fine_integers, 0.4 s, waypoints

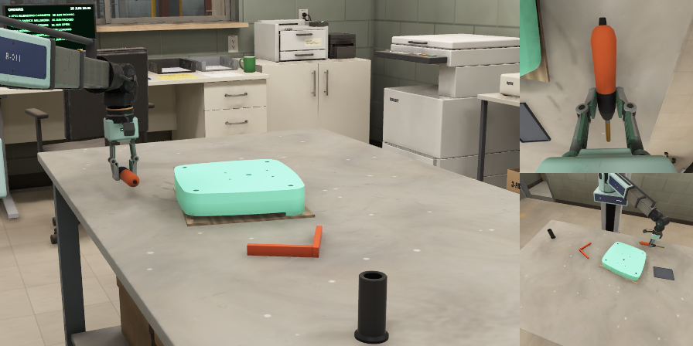R 484 501 52, 2 -2 -100, -100 1 -2, 29. Base. Camera 43 -1250 473, 40 88 -23, 91 -42 -1
48423,50120,5244,22092,-22288,387,2935,0,0,0

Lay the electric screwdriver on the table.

48189,50252,2136,21914,-22455,-39,1937,1,0,0
